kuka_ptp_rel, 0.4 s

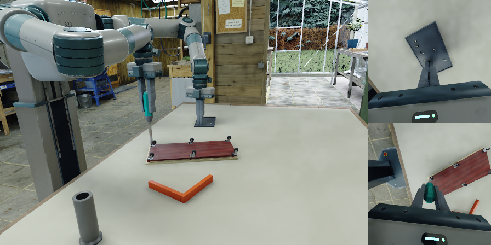R joints 77 27 -83 127 -99 97 25, 441 -67 922, 0 1 -100, 96 -28 -1, 28. L joints 91 44 -123 107 -99 56 148, 545 253 776, -1 -6 -100, 99 -13 0, 2. Torso joints 712. Base. Camera 882 -897 1156, -33 89 -30, 94 33 -5

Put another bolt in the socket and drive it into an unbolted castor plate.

R: PTP_REL {A1 -0.03, A2 0.00, A3 0.01, A4 0.11, A5 0.00, A6 0.03, A7 0.10}
R: GRIP(0.2)
L: PTP_REL {A1 -0.01, A2 -0.09, A3 0.04, A4 -0.07, A5 0.04, A6 0.02, A7 0.01}
L: GRIP(0.3)
